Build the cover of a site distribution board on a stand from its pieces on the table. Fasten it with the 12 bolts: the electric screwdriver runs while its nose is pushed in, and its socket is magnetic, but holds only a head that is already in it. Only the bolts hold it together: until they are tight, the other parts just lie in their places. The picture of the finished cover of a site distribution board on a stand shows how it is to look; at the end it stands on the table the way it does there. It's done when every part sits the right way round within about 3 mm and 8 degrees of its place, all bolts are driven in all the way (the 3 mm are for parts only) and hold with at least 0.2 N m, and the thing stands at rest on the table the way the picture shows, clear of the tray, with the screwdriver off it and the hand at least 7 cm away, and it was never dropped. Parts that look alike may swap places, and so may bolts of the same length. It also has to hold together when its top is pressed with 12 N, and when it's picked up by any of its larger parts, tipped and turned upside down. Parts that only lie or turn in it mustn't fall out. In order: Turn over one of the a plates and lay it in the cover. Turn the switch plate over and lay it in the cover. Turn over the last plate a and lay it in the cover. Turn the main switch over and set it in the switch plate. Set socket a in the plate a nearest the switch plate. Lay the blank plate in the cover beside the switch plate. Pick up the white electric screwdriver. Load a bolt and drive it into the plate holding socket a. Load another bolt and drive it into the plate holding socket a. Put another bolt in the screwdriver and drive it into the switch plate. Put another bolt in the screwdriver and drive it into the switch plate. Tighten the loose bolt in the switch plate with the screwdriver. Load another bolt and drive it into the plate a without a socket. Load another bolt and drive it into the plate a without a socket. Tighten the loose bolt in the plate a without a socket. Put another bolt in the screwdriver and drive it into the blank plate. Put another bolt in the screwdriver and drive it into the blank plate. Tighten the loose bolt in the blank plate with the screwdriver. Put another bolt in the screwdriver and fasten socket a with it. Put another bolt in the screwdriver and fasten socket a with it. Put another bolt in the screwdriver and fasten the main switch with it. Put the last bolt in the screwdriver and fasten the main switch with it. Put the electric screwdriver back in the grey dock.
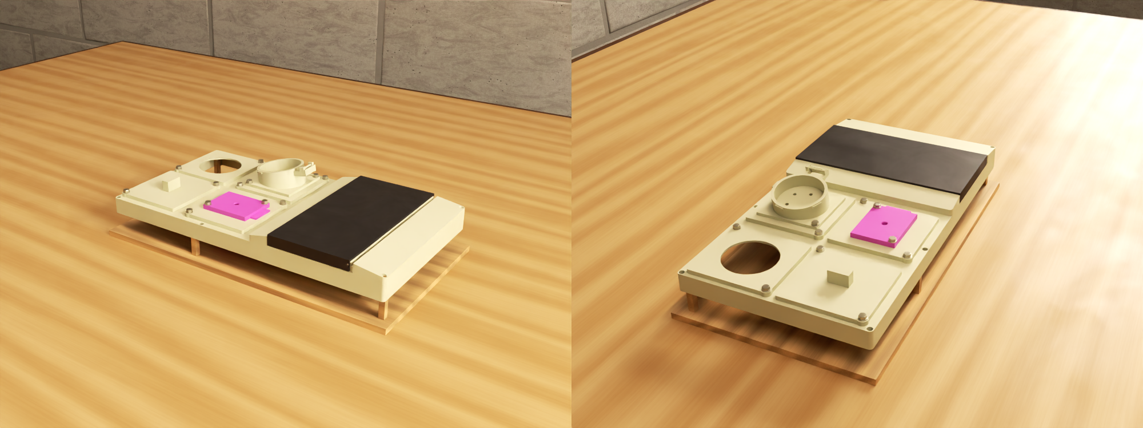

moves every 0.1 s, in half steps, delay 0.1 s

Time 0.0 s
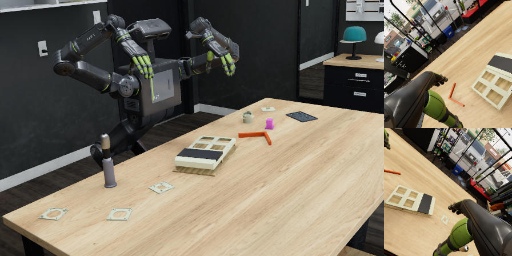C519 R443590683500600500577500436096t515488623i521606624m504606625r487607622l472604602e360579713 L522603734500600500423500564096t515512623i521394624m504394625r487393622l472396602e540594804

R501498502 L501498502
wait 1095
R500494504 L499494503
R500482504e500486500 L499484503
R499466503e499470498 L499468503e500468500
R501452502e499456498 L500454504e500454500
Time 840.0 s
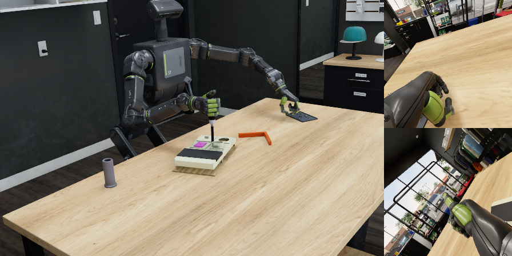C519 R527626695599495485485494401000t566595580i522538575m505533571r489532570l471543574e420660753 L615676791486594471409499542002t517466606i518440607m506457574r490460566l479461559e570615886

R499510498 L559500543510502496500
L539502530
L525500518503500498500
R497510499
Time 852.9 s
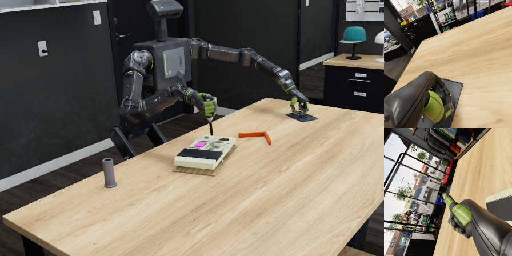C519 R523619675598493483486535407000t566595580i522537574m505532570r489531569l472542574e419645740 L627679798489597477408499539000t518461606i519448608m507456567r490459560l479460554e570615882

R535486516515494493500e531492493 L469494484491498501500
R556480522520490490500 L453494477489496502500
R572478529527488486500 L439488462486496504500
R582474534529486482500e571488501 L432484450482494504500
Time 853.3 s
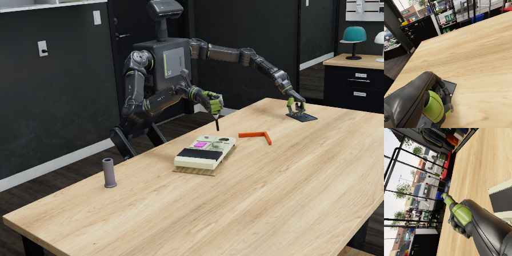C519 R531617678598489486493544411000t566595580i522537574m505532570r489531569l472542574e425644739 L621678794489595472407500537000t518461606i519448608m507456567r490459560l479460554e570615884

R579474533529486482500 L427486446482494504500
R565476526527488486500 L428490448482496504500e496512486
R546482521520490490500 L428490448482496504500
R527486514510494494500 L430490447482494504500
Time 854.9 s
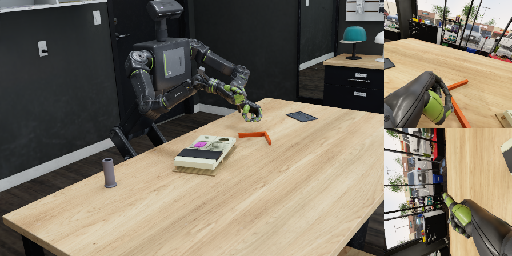C519 R551610686597475495513566426000t566595580i522537574m505532570r489531569l472542574e443641740 L558668745489563423402505518000t518461606i519448608m507456567r490459560l479460554e555639860

L458492470489498502500e473512467
L472496482492498502500
L487498494496498500500
hold
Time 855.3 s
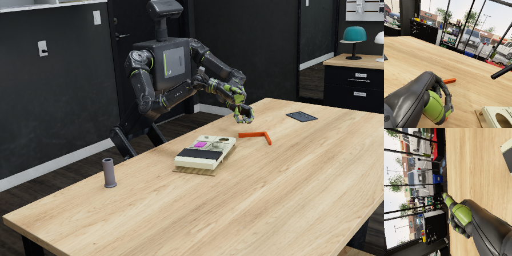C519 R551610686597475495513566426000t566595580i522537574m505532570r489531569l472542574e443640741 L550667739490558419401505516000t518461606i519448608m507456567r490459560l479460554e550641855

hold
hold
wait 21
Li501503498
hold
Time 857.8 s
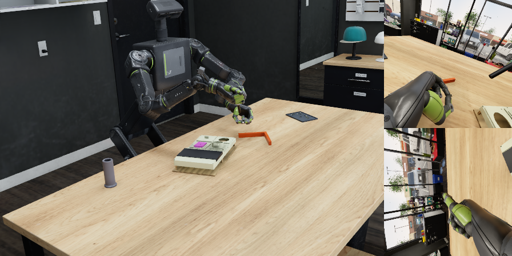C519 R551610686597475495513566426000t566595580i522537574m505532570r489531569l472542574e443640741 L549667739490557419401506516000t518461606i519448608m507456567r490459560l479460554e550641855

hold
hold
hold
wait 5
Lt501498499
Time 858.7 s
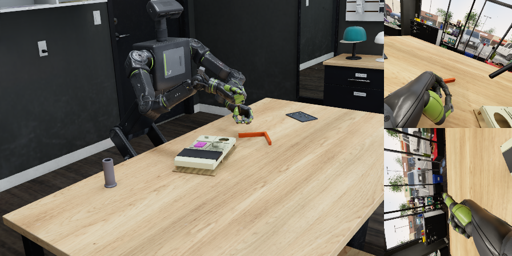C519 R551610686597475495513566426000t566595580i522537574m505532570r489531569l472542574e443640741 L549667739490557419401506516000t518461606i520449608m506456567r490459560l479460554e550641855

hold
hold
hold
hold
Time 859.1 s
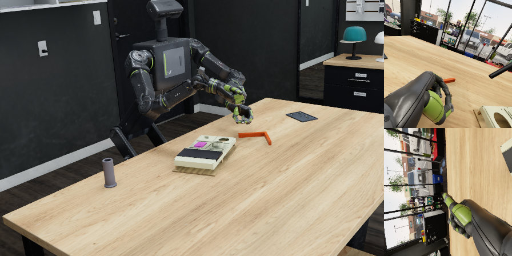C519 R551610686597475495513566426000t566595580i522537574m505532570r489531569l472542574e443640741 L549667739490557419401506516000t518461606i520449608m506456567r490459560l479460554e550641855

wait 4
R500498504
R501500509 L498498501499498498500
R504508518 L497498502497494495500
R506522529501502502500 L496498500495494496500
R510534539 L496500500495494496500
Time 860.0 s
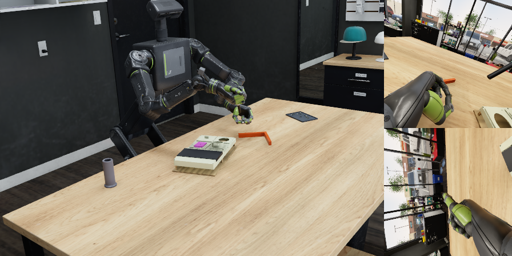C519 R552613689597476495512566426000t566595580i522537574m505532570r489531569l472542574e443643743 L549667739494557418401508513000t518461606i520449608m506456567r490459560l479460554e549643854

R514540545501502502500 L497500502497494495500
R515542547501502502500 L497500502498494497500
R510538543501502502500e504530526
R508532535501502502500
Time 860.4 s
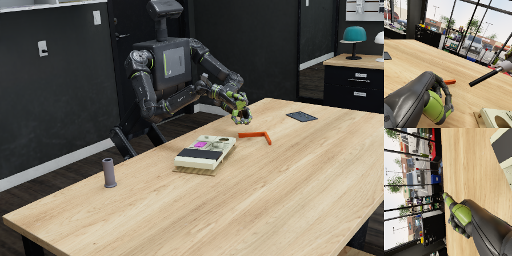C519 R554621697597477493511566426000t566595580i522537574m505532570r489531569l472542574e444649748 L549667738498555417401511509000t518461606i520449608m506456567r490459560l479460554e547644853

R506524529e512528530
R505516523
R503508517
R501500509
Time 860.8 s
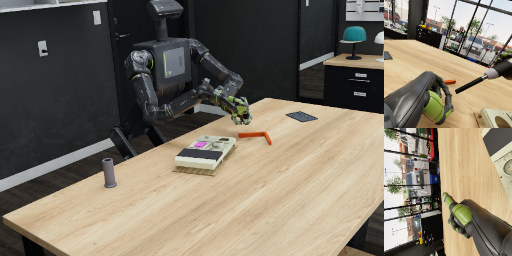C519 R556628703597477492510566426000t566595580i522537574m505532570r489531569l472542574e445655754 L549667738499555416401511509000t518461606i520449608m506456567r490459560l479460554e547644853

R500496504 L499496503
hold
hold
hold
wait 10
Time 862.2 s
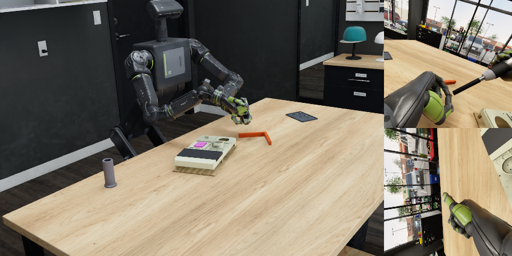C519 R556628703597477492510566426000t566595580i522537574m505532570r489531569l472542574e445656754 L549667738499555416401511509000t518461606i520449608m506456567r490459560l479460554e547644853

hold
hold
Li500502499
hold
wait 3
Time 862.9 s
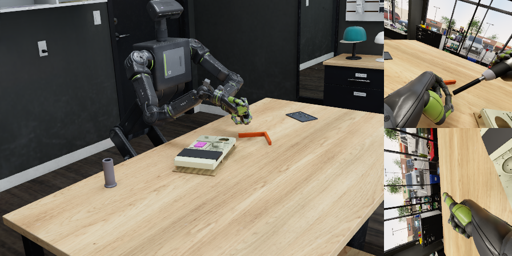C519 R556628703597477492510566426000t566595580i522537574m505532570r489531569l472542574e445656754 L549667738499555416401511509000t518461606i519449608m506456567r490459560l479460554e547644853

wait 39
Lt500498499
L501496502
L500494500
L500492500
L500492500
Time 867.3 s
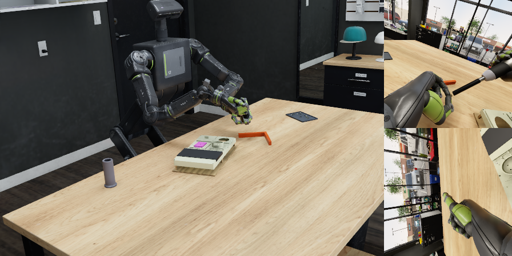C519 R556628703597477492510566426000t566595580i522537574m505532570r489531569l472542574e445656754 L549667738499555416401511509000t518461606i519449608m506456567r490459560l479460554e547644853

L500494500
L497494499
hold
hold
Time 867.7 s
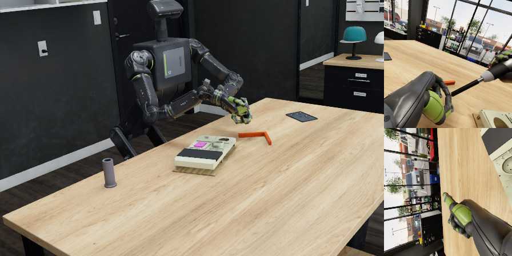C519 R556628703597477492510566426000t566595580i522537574m505532570r489531569l472542574e445656754 L549666737499555417401511509000t518461606i519449608m506456567r490459560l479460554e547644852

hold
L499496503
hold
L501494502
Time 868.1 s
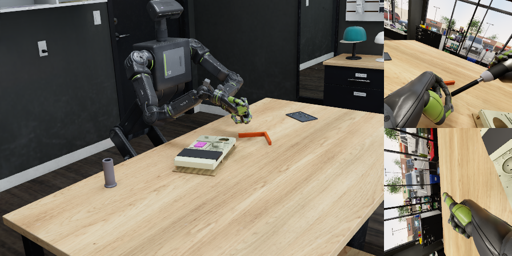C519 R556628703597477492510566426000t566595580i522537574m505532570r489531569l472542574e445655754 L549666737499555416401511509000t518461606i519449608m506456567r490459560l479460554e547644852

hold
L498496501
L498498501
hold
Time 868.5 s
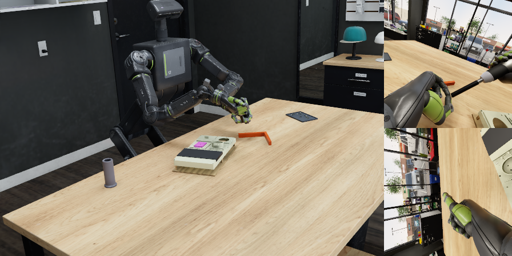C519 R556628703597477493510566426000t566595580i522537574m505532570r489531569l472542574e445655754 L549666737499555416401511509000t517461606i519448608m506456567r490459560l479460554e547643852

Rl500499499
L499498503
L499502506
Rl500500498 L498504508e505498504
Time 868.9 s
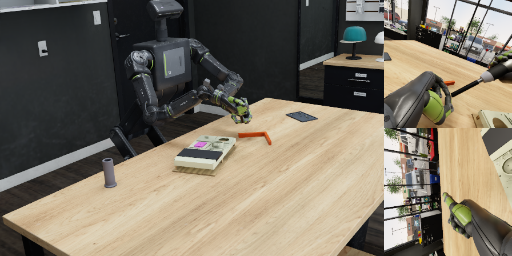C519 R556628703597477493510566426000t566595580i522537574m505532570r489531569l472542574e445655754 L549666737499555416401511509000t518461606i519448608m506456567r490459560l479460554e547644852

L501504509
L501500506
Rm500503493
hold
hold
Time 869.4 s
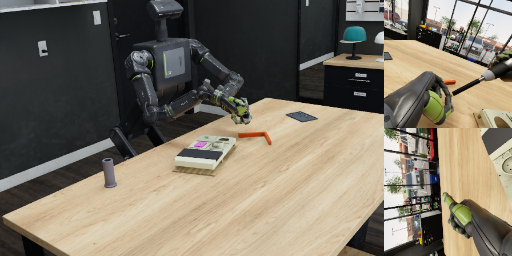C519 R556628703597477492510566426000t566595580i522537574m505532569r489531568l472542573e445656754 L549667738499555416401511509000t518461606i519449608m506456567r490459560l479460554e548643853

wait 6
Li500503498
hold
hold
hold
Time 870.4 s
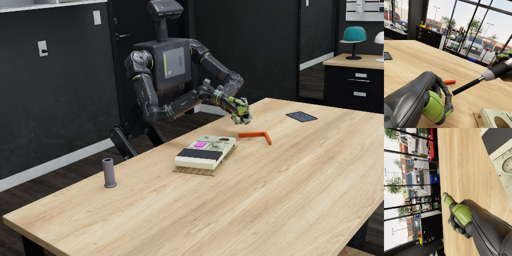C519 R556628703597477492510566426000t566595580i522537574m505532569r489531568l472542573e445656754 L549667738499555416401511509000t518461606i519449608m507456567r490459560l479460554e548643853

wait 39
L499496503496498498500
L498492501493496497500
L499492498492494495500
L499494498492494495500
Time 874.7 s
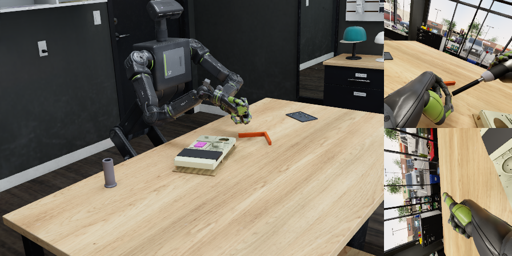C519 R556628703597477492510566426000t566595580i522537574m505532569r489531568l472542573e445656754 L549666738502552415401513506000t518461606i519449608m507456567r490459560l479460554e546645852

L500496500
L500496500
L500496500499500498500
hold
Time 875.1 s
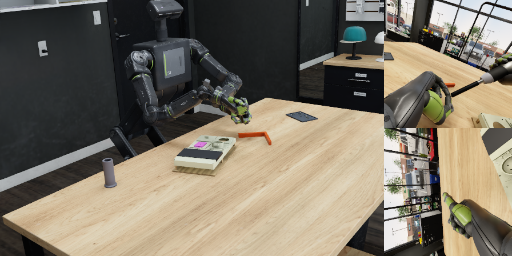C519 R556628703597477492510566426000t566595580i522537574m505532569r489531568l472542573e445656754 L549666737504550414401515504000t518461606i519449608m507456567r490459560l479460554e545645852

hold
L498496504
hold
hold
hold
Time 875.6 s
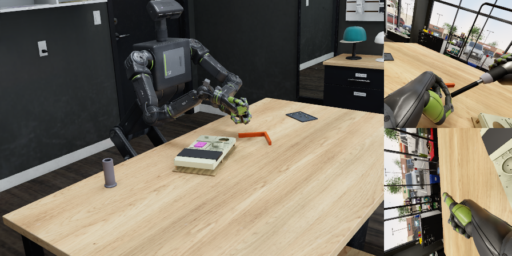C519 R556628703597477492510567426000t566595580i522537574m505532569r489531568l472542573e445656754 L549665737504550414401515504000t518461606i519449608m507456567r490459560l479460554e545645852

hold
L500496500
hold
L499496503
L499498506
L500500507
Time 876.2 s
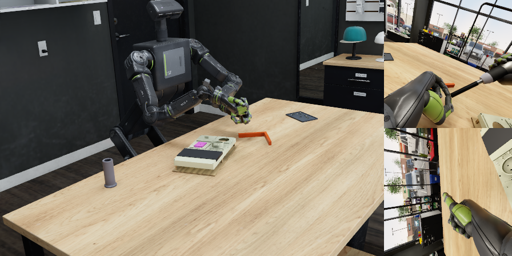C519 R556628703597477492510566426000t566595580i522537574m505532569r489531568l472542573e445656754 L549665737504550414401515504000t518461606i519449608m507456567r490459560l479460554e545645852

L501504509
L501504509
hold
hold
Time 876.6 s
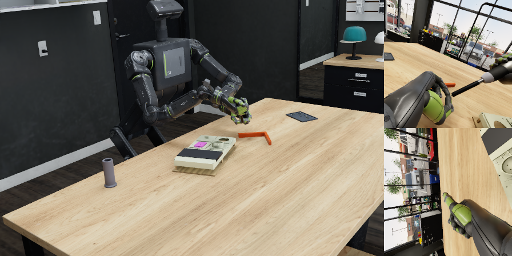C519 R556628703597477492510567426000t566595580i522537574m505532569r489531568l472542573e445656754 L549666738504550414401515504000t518461606i519449608m507456567r490459560l479460554e546646853

hold
hold
hold
hold
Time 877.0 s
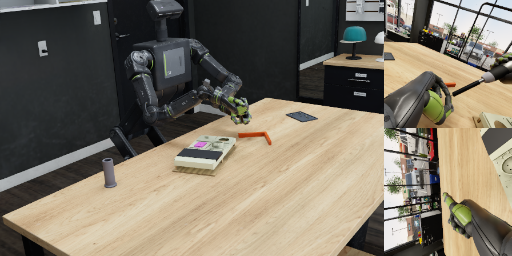C519 R556628703597477492510567426000t566595580i522537574m505532569r489531568l472542573e445656754 L549666738504550414401515504000t518461606i519449608m507456567r490459560l479460554e546646853

hold
hold
hold
hold
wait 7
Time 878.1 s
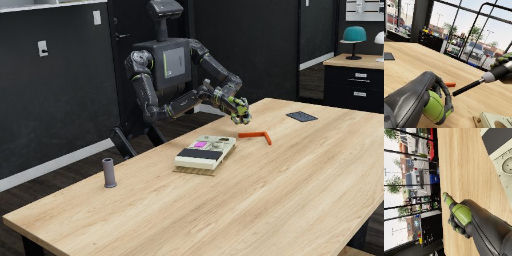C519 R556628703597477492510567426000t566595580i522537574m505532569r489531568l472542573e445656754 L549666738504550414401515504000t518461606i519449608m507456567r490459560l479460554e546646853

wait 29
Lt499498499
hold
hold
Lt500498499
hold
hold
Lt501498499
hold
hold
hold
hold
hold
hold
hold
R499496503500502500500 L501498502i500502499
Lt500499500i500501500
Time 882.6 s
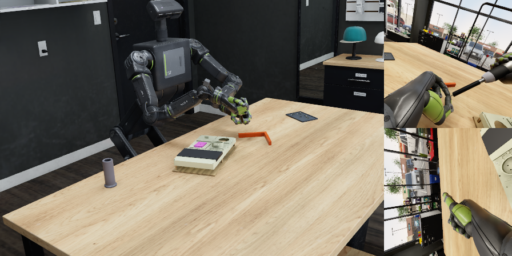C519 R556628703597477492510566426000t566595580i522537574m505532569r489531568l472542573e446656754 L549666738504550414401515504000t517461606i519449608m507456567r490459560l479460554e546646853

Lt500501500i500499500
Lt500504500i500496500
Lt500506500i499495500
Lt500503500i499493500m500500501r500500501l500500501
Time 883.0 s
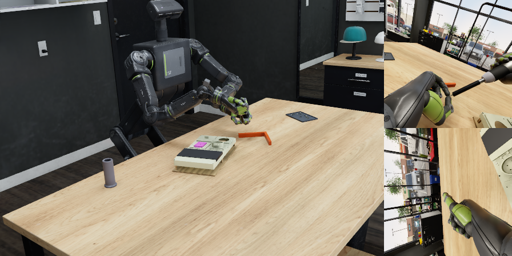C519 R556628703597477492509566426000t566595580i522537574m505532569r489531568l472542573e446656754 L549666738504550414401515504000t517465606i519445608m506456567r490459560l479460554e546646853

Lm500500502r500500502l500501502
Lm500499503l501502503
Lm500500502r500500502l501501503
R499490498 L500498507m500500502r500500502l500500502
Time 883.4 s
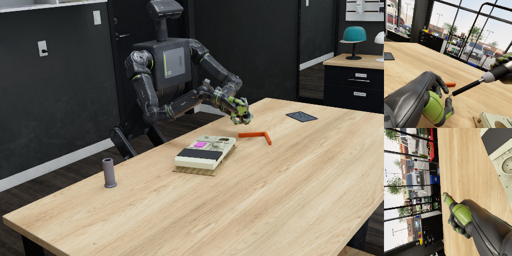C519 R556628703597477492509566426000t566595580i522537574m505532569r489531568l472542573e446656754 L549666738504550414401515504003t517465606i518440608m507455570r490459562l479461557e546646853

R496484493 L499498510m500500502r500500502l500500502
R486472485495502503500 L494498513502502499500m500500502r500500502
R476462480490504506500 L486496508503506498500m500500502
R464448475482506509500 L470490493510512496500r500501501e504484488
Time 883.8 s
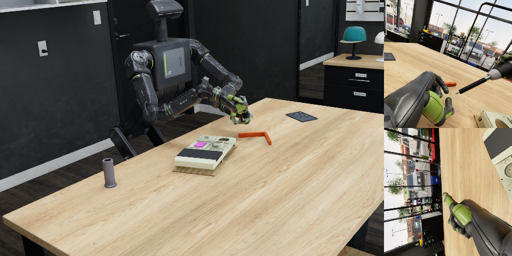C519 R553623700597478491507564423000t566595580i522537574m505532569r489531568l472542573e445654751 L548667740503551414401515506002t517466606i518440608m507456572r490459565l479461559e546646854

R452440471476510510500 L454486472516518495500m500500502r500501501
R442438467468512513500 L442480451519524493500
R437446466464514515500 L435478439521526492500m500501501r500500501e483456438
R434462465461516517500 L428476436521528492500e478444429
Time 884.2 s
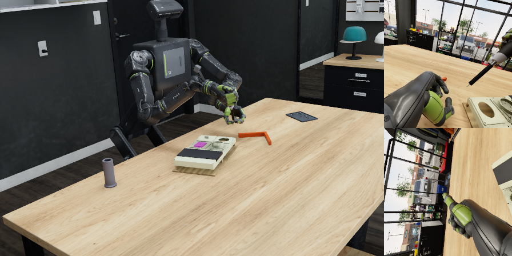C519 R541611692598484487495544411000t566595580i522537574m505532569r489531568l472542573e438650745 L535664730492563423405518525002t517466606i518440608m507456574r490460566l479461559e544639844

R431478465459518518500 L430478440521528492500e478432429
R429490464458518516500 L441480447521524492500
R430500466458516516500 L454480456517520494500e470452451
R442516470464514515500 L469484472512514497500
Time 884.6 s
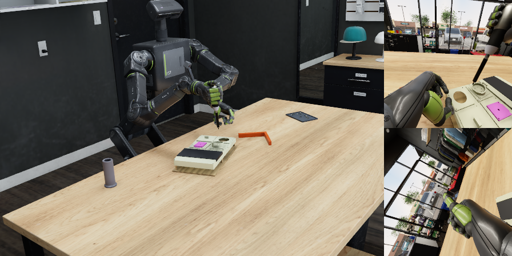C519 R526610683597491478479513403000t566595580i522537574m505532569r489531568l472542573e425650744 L522661718482574435412518544002t517465606i518440608m507457574r490460566l479461559e539627831

R453526477470512512500 L482488485506508499500
R469532488479508508500e474522518 L492494495502504499500
R481532495489506505500
R492530498
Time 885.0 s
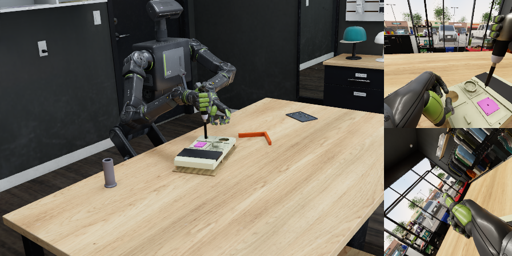C519 R518617679596493473472495404000t566595580i522537574m505532569r489531568l472542573e419654748 L519659715481576438414517548002t517465606i518440608m507457574r490460566l479461559e537625829

R497522499
R498514501e497504507
R499508503
R499500503498500501500
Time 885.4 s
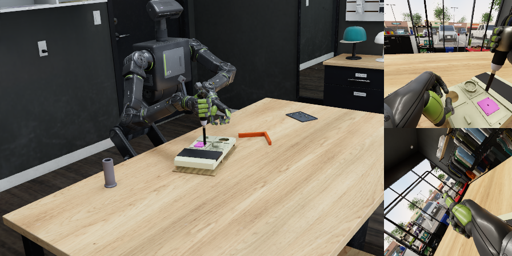C519 R518622678596493472472495404000t566595580i522537574m505532569r489531568l472542573e419656750 L519659715481576438414517548002t517465606i518440608m507457574r490460566l479461559e537624829

hold
hold
hold
hold
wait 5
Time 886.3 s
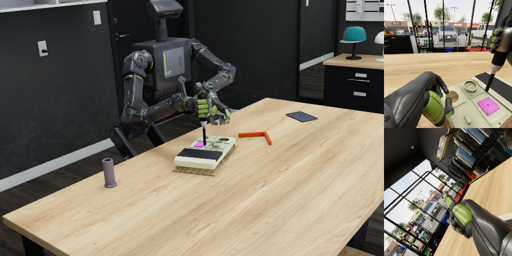C519 R518622678596493472472495404000t566595580i522537574m505532569r489531568l472542573e419656750 L519659715481576438414517548002t517465606i518440608m507457574r490460566l479461559e537624829

hold
hold
hold
hold
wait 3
